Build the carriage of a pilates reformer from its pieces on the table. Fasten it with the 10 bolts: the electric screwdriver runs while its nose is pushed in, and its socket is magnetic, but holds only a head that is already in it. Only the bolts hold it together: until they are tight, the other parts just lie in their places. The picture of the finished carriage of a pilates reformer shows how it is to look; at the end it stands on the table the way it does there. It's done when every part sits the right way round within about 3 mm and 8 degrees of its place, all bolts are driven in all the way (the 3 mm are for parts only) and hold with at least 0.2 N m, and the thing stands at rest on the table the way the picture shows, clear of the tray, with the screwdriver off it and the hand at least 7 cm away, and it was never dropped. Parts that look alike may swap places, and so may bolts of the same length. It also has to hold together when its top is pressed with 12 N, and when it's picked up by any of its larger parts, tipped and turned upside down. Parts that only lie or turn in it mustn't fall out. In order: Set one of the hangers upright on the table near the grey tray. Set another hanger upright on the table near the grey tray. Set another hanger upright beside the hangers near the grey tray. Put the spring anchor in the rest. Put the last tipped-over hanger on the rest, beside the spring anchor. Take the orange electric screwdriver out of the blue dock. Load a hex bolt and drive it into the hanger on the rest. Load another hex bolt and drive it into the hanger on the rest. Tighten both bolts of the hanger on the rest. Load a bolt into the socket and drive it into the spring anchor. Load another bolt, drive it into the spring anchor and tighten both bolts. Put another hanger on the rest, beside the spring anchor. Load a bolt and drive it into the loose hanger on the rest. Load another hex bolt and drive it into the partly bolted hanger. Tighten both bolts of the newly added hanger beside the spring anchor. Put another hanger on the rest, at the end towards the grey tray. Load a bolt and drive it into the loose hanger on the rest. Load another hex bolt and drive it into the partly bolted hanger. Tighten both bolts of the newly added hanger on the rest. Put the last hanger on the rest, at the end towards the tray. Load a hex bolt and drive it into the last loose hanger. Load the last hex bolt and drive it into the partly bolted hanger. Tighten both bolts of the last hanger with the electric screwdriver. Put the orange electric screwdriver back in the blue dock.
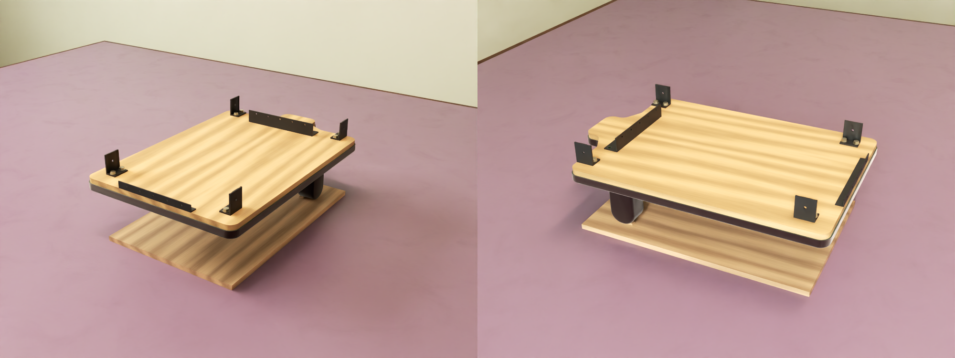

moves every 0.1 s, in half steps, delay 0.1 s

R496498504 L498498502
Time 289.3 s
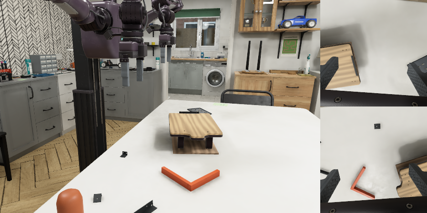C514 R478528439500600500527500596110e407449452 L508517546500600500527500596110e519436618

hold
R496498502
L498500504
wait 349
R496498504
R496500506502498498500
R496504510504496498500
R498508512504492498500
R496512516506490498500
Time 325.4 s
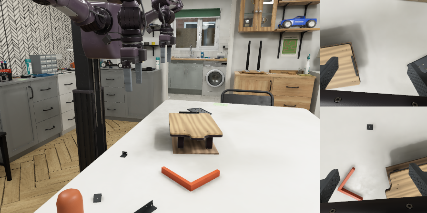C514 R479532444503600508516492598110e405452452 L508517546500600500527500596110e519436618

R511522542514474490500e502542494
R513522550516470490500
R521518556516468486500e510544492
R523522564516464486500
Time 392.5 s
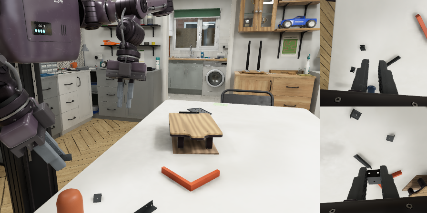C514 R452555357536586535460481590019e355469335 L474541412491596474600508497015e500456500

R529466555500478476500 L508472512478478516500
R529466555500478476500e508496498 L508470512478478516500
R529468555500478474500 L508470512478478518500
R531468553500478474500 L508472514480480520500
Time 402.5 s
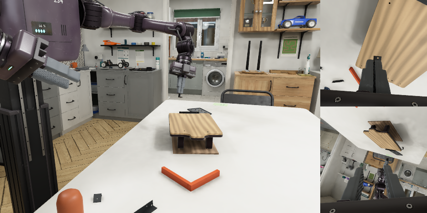C514 R454517373563546562423542548031e333467342 L523549501487591461594523523001e470468566

L537544581516512490500
L537546579518514490500
L537544579518512490500e520502484
L535548579518512490500
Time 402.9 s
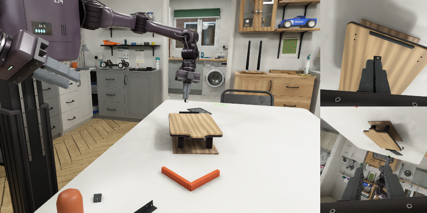C514 R454517373563546562423542548031e334467342 L533561521491597475598513515001e474469563

L533554581518512490500
L531562575516512492500e528512476
Re502508500 L531568571516512492500
L529568559518512492500e531518467
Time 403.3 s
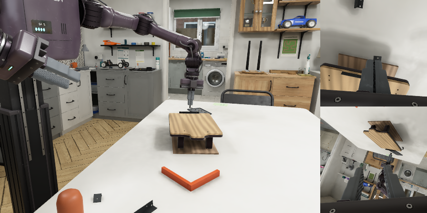C514 R454517373563546562423542548031e334467342 L541574539496599488600505507001e479472558

L519564548516512494500
L517546530512510494500
L504536520510506496500
L502518508
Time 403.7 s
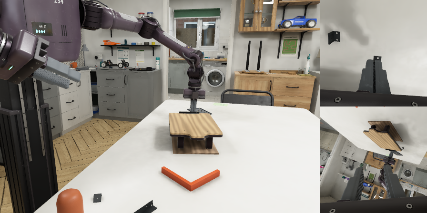C514 R454517373563546562423542548031e333468342 L545587548499600499600501499001e484475553

hold
hold
L498498500
hold
hold
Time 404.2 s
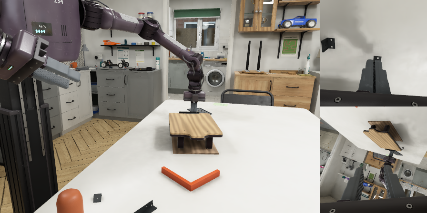C514 R454517373563546562423542548031e333468342 L546589549500600500600500499001e484476552

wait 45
L496500498
L496502498
L498502498
L498502500
L498504500
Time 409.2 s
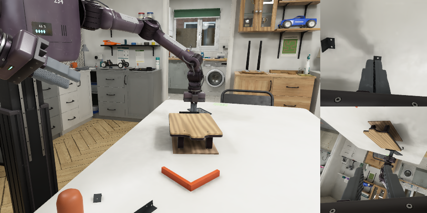C514 R454517373563546562423542548031e333468342 L546589548500600500600500499001e484476552

L498504498
L498504498
L498502498
L498502498
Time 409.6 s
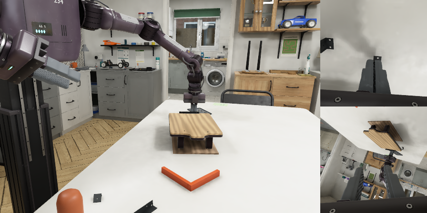C514 R454517373563546562423542548031e333468342 L546591548500600500600500499001e484477551

L498504498
L498504500
L498504500
L498504498
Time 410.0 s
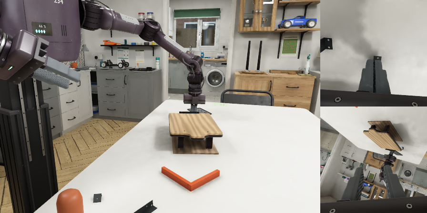C514 R454517373563546562423542548031e333468342 L546592548500600500600500499001e485478551

L498504498
L498502498
L498502498
L498504498
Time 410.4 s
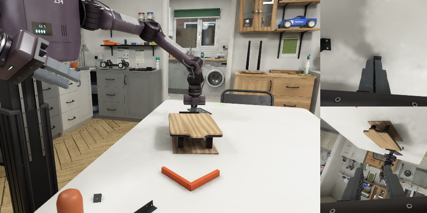C514 R454517373563546562423542548031e333468342 L546593548500600500600500499001e485478550

L496504500
L496504500
hold
L498500500
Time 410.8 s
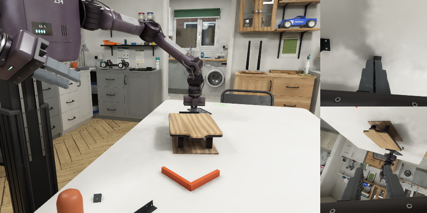C514 R454517373563546562423542548031e333468342 L545594548500600500600500499001e485479550

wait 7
L498500502500500500514
L498500502500500500509
hold
hold
L500500500
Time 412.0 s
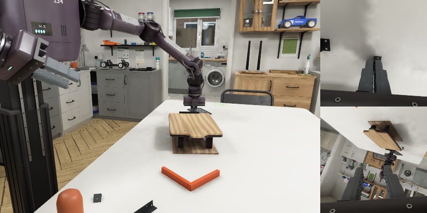C514 R454517373563546562423542548031e333468342 L545595548500600500600500499015e485479550

hold
hold
hold
L496494500
L496488500
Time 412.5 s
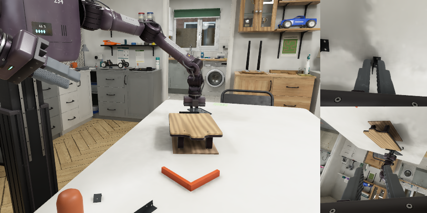C514 R454517373563546562423542548031e333468342 L546595548500600500600500499010e485479550

L498476500
L498460500
L498452500
L498456502
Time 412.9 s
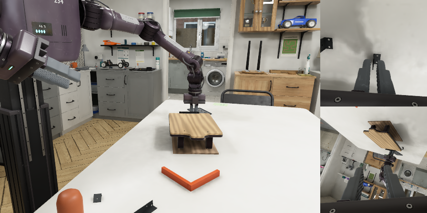C514 R454517373563546562423542548031e333468342 L546590548500600500600500499010e484477552

L496470500
L496486500
hold
hold
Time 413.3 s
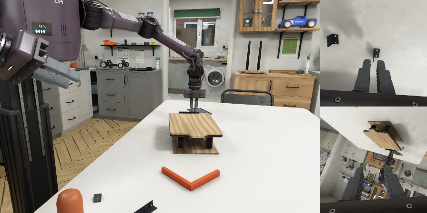C514 R454517373563546562423542548031e333468342 L545583548500600500600500499010e482474555

hold
hold
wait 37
R496504498496500500500
R496510498492498498518
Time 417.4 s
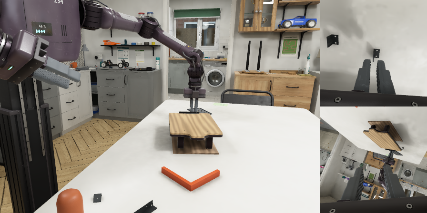C514 R454517373563547562423542548031e333468342 L545584548500600500600500499010e482474554

R496518496486494498500
R496526492480490498500
R494532488476486498500
R492538486472486498500
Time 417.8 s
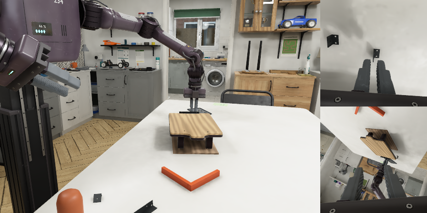C514 R453523371559555559420549535047e336468341 L545584548500600500600500499010e482474554

R492538484470484497500
R492538484470484499500
R492538480472484498500
R492536478472482498500e528494490
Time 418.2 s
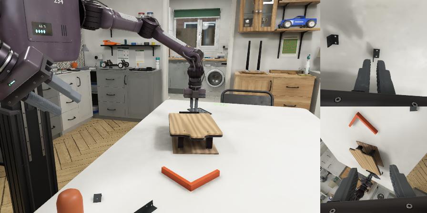C514 R452532367554566553418556513049e340468339 L545584548500600500600500499010e482474554

R492534478472480500500 Le504498496
R492536480472480500500e530496489
R492534478474480500500 Le500506500
R494532478474480500500e530490489
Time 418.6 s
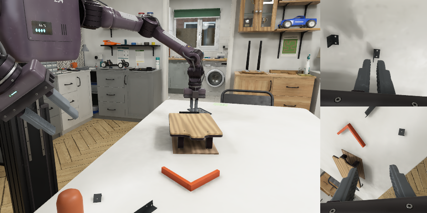C514 R451539362546576546418556489049e345468338 L546583548500600500600500499010e483473554

R490538482474480502500 Le500508500
R492532482474478502500e532490491
R490540484476476504500
R494534482476476502500
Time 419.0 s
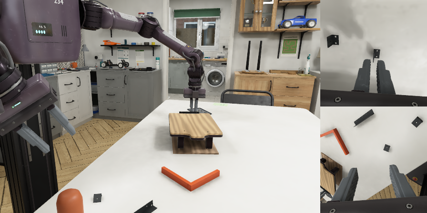C514 R450547358537585537421550464049e351467336 L546583548500600500600500499010e483473554

R490540484478478504500
R490538486478476504500
R492538486478476504500
R494538486478476504500
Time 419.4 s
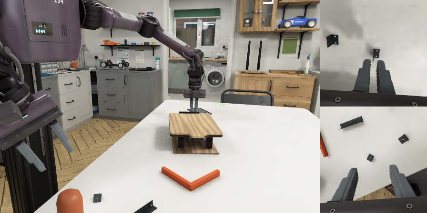C514 R448556355528592528428540443049e358467335 L545584548500600500600500499010e483473554

R492540486480474506500
R490538488480474508500
R492538490480474508500
R492540492482474508500
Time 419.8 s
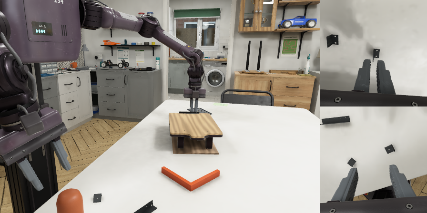C514 R447565353518597519440526424049e366468334 L546584548500600500600500499010e483473554

R492538492482474508500
R492538492482474508500
R494538492484474510500
R494536492484474510500e556502507
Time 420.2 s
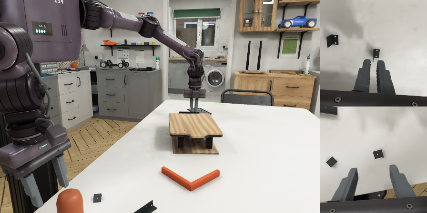C514 R446574351508599509456511411049e375470335 L546584548500600500600500499010e483473554

R496532494486476510500 Le500506498
R496528496488480508500e544504507
R494518498492486506500
R498506498496492502500
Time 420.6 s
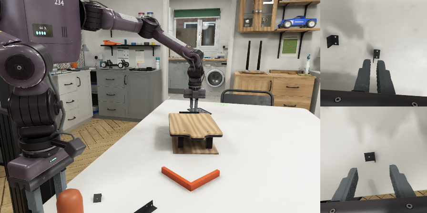C514 R446580350501600501470501405049e384470336 L546584548500600500600500499010e482474555

R494506500498496502500
R496502500
L498498498
hold
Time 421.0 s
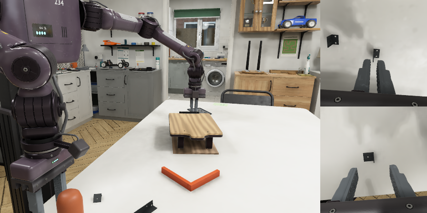C514 R445581350500600500471500404049e385470336 L546584548500600500600500499010e482474555

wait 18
R498500500500500500463
R498506500
R498516500
R498530498
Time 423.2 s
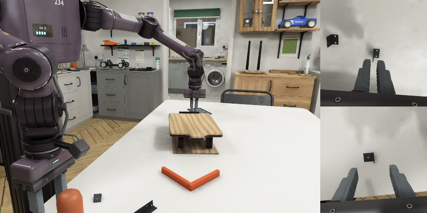C514 R445582350500600500471500404044e386471337 L546584548500600500600500499010e482474555

R500544496
R500546498
R498540500
R498532500
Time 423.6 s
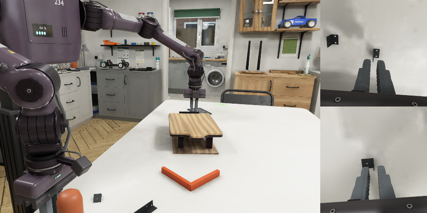C514 R446591350499600500471500404012e389476338 L546584548500600500600500499010e482474555

R498524500
R498516500
R496510500
R498506500
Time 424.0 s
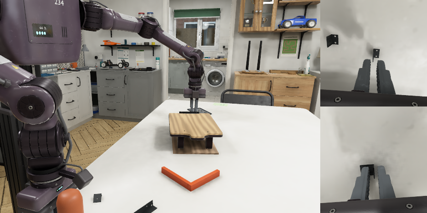C514 R446596350499600500471500404012e390478339 L546584548500600500600500499010e482474555

R498504500
hold
hold
R498500500500500500487
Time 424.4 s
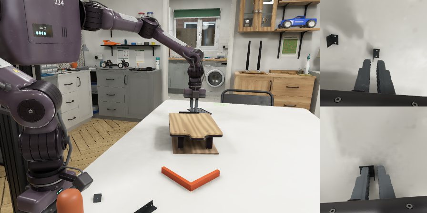C514 R446597350499600500471500404012e390479339 L546584548500600500600500499010e482474555

hold
hold
hold
hold
hold
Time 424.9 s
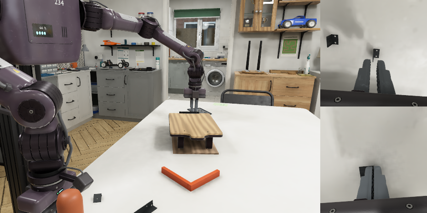C514 R446597350499600500471500404001e390479339 L546584548500600500600500499010e482474555

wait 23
R498496498 L496492496
R498490498 L492486488498498500500
R498480502502500498500 L486476476494494500505
R500466506504500494500 L477464462492492500500
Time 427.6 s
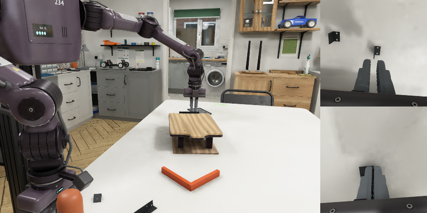C514 R446595350500600500471500404001e389478338 L544581545499600498600501501010e481473557

R504448510506502490500 L471454451490490502500
R508432518510502488500 L465446437486486504500
R515424530514502484500 L459446429484486504500
R521420538516502480500e456470491 L457450425484486504500
